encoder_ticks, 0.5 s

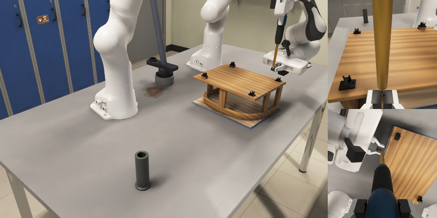R joints 31 22 21 84 -8 75 42, 509 138 372, 1 0 -100, 18 -98 0, 34. L joints -14 27 17 127 69 80 28, 512 149 163, -26 -95 -19, -97 26 0, 2. Camera 939 -1093 620, -58 67 -47, 76 65 0
2403,2300,2285,3005,1954,2902,2530,34,1893,2353,2238,3493,2836,2959,2372,2

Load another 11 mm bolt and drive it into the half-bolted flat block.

2403,2295,2285,3016,1953,2892,2531,0,1893,2352,2238,3493,2836,2960,2372,0
